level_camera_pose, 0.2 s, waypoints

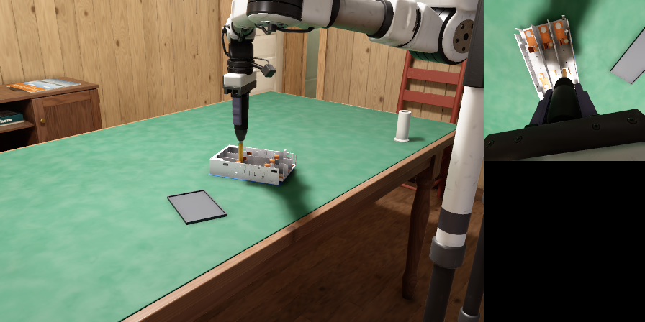R -3 305 1141, 0 100 0, -38 0 -93, 36. Base. Camera 1224, 0 35 94, 100 0 0
R499576535500600500462500407036 B500500500

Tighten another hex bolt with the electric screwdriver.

R499575535500600500463500407000
